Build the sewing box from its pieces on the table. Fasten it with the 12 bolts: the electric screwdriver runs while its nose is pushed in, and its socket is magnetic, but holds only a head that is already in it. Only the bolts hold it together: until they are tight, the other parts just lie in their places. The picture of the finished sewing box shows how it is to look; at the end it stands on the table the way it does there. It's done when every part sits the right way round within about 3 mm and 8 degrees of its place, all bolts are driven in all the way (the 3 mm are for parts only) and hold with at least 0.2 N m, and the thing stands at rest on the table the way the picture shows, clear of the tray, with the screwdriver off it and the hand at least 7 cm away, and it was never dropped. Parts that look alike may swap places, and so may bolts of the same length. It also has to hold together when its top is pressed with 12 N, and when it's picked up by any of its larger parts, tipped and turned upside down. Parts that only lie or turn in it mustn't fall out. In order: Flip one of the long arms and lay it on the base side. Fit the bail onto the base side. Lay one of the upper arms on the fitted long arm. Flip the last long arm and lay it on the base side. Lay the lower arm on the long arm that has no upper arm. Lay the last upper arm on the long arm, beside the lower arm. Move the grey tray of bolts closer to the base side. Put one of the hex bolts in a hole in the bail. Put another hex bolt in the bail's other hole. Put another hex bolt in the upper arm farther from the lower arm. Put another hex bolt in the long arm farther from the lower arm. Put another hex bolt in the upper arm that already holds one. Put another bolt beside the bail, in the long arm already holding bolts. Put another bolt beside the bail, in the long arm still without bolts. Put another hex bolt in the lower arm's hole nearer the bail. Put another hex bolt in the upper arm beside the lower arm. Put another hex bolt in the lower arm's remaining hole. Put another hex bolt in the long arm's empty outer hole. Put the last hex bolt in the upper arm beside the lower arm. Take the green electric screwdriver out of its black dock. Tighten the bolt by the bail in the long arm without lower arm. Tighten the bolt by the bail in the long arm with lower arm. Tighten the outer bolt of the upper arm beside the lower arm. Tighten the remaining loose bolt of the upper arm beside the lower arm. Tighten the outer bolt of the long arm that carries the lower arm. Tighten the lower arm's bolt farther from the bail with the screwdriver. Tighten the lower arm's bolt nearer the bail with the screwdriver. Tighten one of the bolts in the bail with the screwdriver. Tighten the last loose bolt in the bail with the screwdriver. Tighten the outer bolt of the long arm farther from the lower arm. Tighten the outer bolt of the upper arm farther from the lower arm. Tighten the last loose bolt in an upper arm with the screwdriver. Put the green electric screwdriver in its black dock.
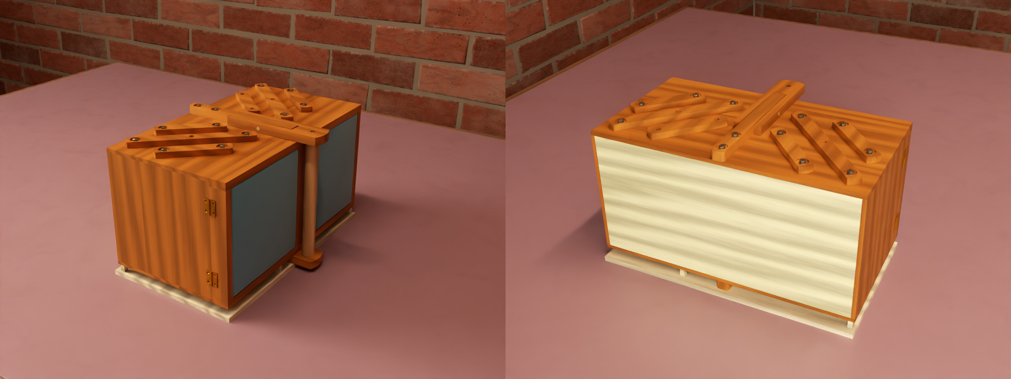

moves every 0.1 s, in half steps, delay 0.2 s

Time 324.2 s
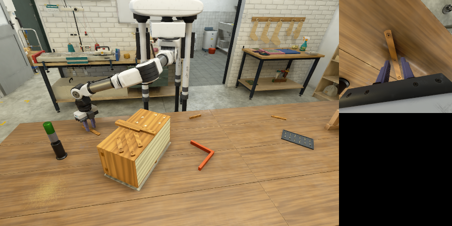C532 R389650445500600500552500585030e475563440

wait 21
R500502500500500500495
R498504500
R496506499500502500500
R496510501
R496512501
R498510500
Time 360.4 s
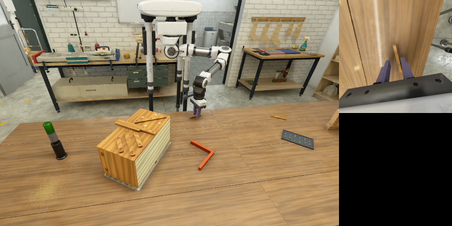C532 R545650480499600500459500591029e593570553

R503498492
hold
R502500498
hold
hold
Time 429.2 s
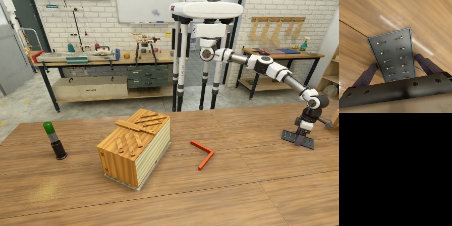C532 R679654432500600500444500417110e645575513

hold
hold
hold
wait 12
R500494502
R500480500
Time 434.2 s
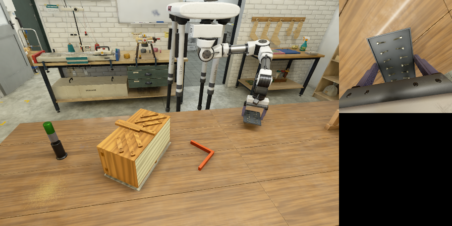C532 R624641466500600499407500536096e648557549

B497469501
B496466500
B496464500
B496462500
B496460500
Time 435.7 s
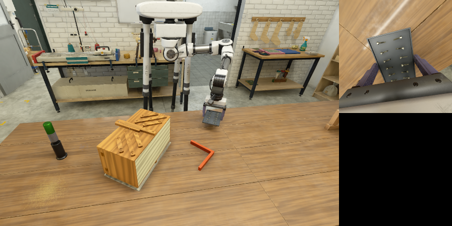C532 R561641463500600499406500535096e584557546

B495459500
B495461500
B496463500
B496465501
B497467501
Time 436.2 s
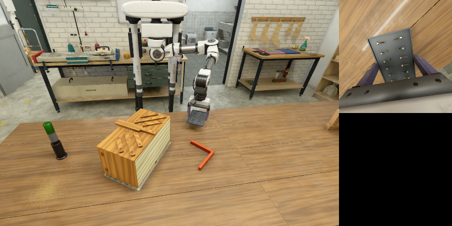C532 R539641462500600499406500535096e562557545

B497470500
B497473500
B497477500
B498480500
B498483500
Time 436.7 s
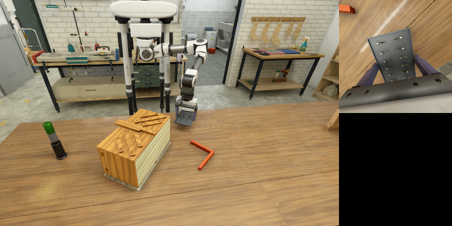C532 R522641462500600499406500535096e547557545

B498487500
B499491500
B500494500
hold
hold
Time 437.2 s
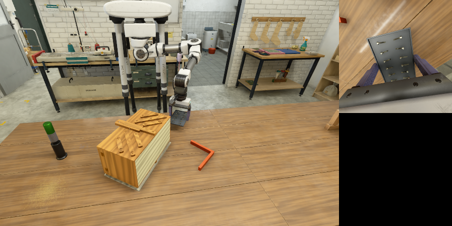C532 R515641461500600499406500535096e540557544

hold
hold
hold
hold
hold
hold
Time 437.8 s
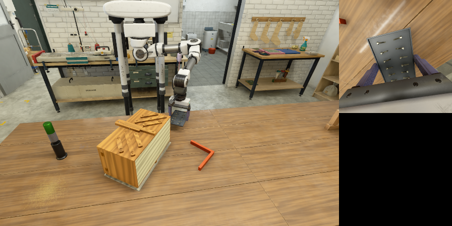C532 R515641461500600499406500535096e540557544

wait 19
R498498502
R494504501
R490514500
R490520500
R490524500
R490528500500502500500
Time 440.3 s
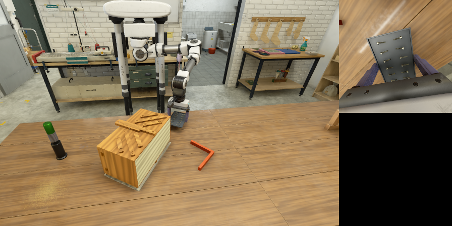C532 R513645461500600500406500535096e540559543

R492528501
R496524501
R498514500e499506494
R498508500
R500502500
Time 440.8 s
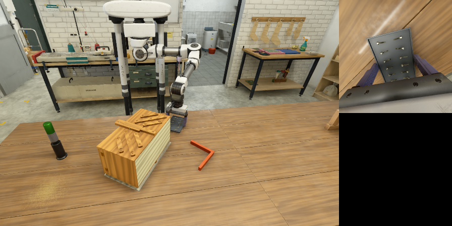C532 R512653461500600500407500536096e540564541

R500504500500500500514
hold
hold
hold
hold
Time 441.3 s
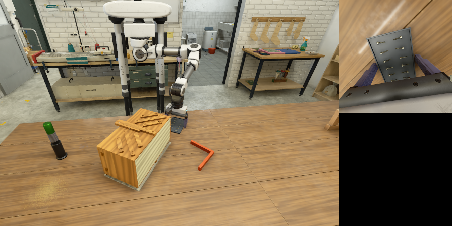C532 R511654461500600500407500536109e540564541

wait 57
R500502500
R500494500
R500482502500500502460
R498470502502496502460
R498466502503490505460e499480504
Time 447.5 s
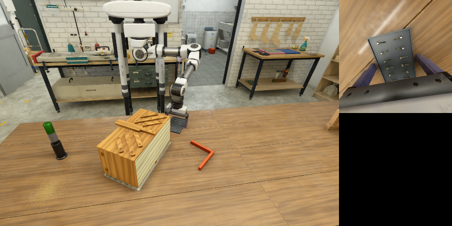C532 R512653461500600500407500536110e540563542

R497460504506476511500
R497452506511462518500
R495454507519448523460
R492462509526438528460e500500498
R492474513532434527460
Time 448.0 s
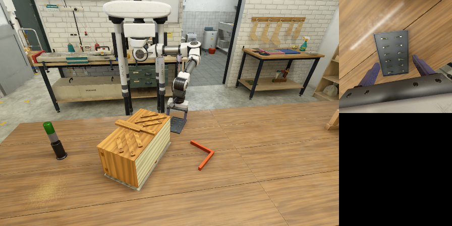C532 R511643462491600503402491519082e540560543

R493484515536434526460
R492500515541436525460e500518488
R494512513545438521462
R494524509548442518500
R495534505550444518500
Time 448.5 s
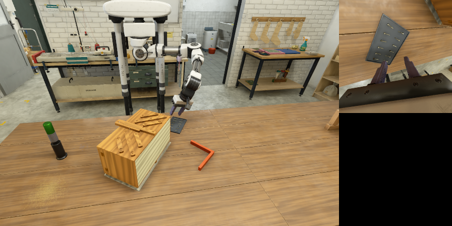C532 R509637466458589520418473450032e540564540

R498536502548452516500e492536464
R498536502545460511500
R498530502533472507500
R500524502520484503500
R500514500510494502500
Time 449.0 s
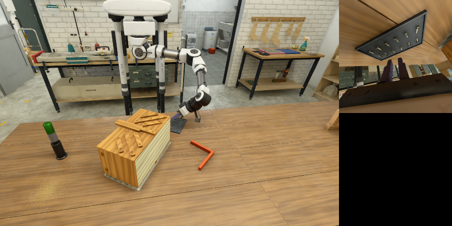C532 R508646467436570531452495412015e538573532

hold
hold
hold
hold
hold
hold
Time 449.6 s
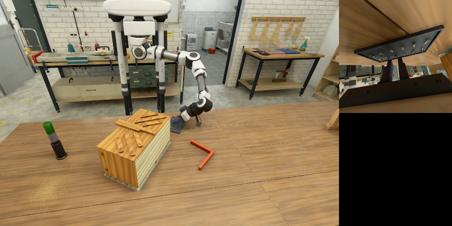C532 R508648467433567532456500410015e538575531

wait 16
R500500500500500500497
R500502498500498500507
R499504496
R499508496500498500500
R499510496
R500510498
R500510500
R500508500
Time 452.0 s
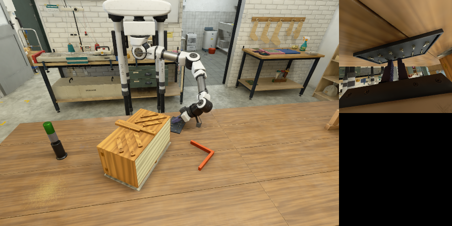C532 R508650466433567532458500409012e537576530

R500506500
hold
R500506500
R500506500500498500488
hold
hold
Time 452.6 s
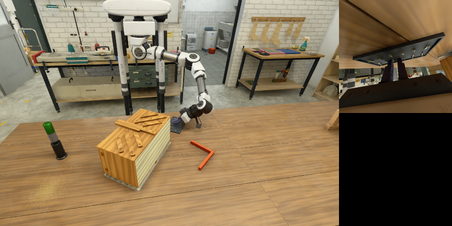C532 R508651466433567531458500409012e537577530

hold
hold
hold
hold
hold
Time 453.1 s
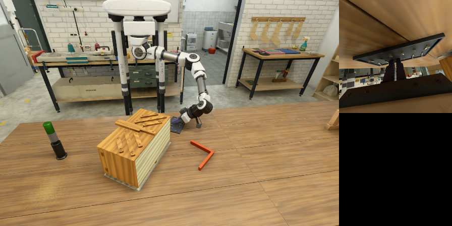C532 R508651466432567531458500409006e537577530

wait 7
R498504500
R500496500
R498484500
R497458493
R494436487498500498500e502458498
R490416476497500491500
R487406468494500485500
R484404461490500474500e497416493
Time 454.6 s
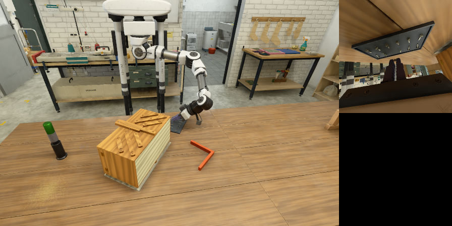C532 R507641464433568530458500409006e538569531

R483404455485500465500
R478408446482500459500e479394482
R474414435481498454500
R469422428479498452500e463416464
R465428426479498452500e466452458
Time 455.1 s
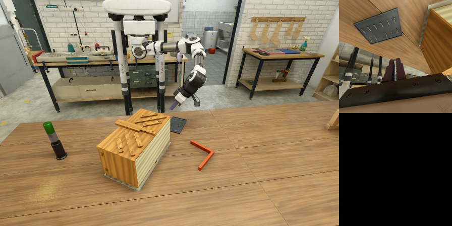C532 R502616452457588521459502409006e534543526

R462438419479498452500e468484444
R464448411479498452500e465500429
R462458407479498452500e454498420
R462466407477498452500e445498416
R460478406478498450500
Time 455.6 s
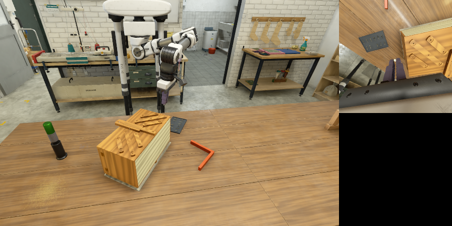C532 R494600432496600505461503408006e526537515

R458490406479498452500
R458506406481500454500
R460522408482500461500
R468538420485500469500
R478546434489500480500
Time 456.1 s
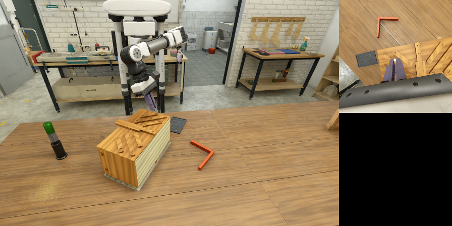C532 R481595405542590485464502407006e503536488

R487542455496500489500e459526465
R494532475499500496500
R500518490
hold
R502504500
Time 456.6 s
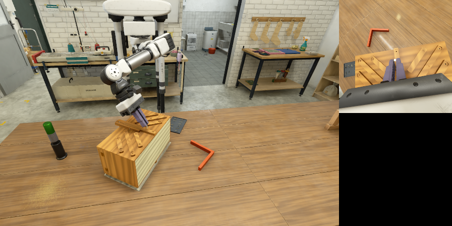C532 R476604391553582480464500407006e493542479

hold
hold
hold
hold
hold
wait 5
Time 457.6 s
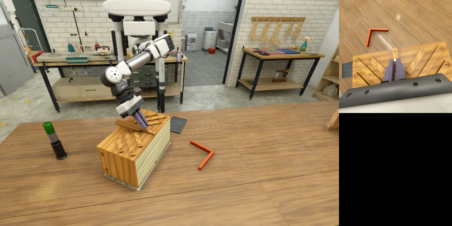C532 R477605391553583480464500407006e493542479

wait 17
R500500500498500500500
R498502498494500501500
R498504498492500501500
R500504498494500501500
R500506498496500501500
R498506500
R498504500
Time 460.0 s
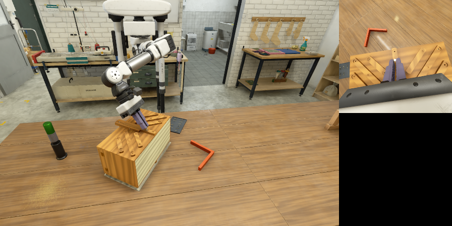C532 R477606391552582476464495407006e495542480

R500504500
hold
hold
hold
hold
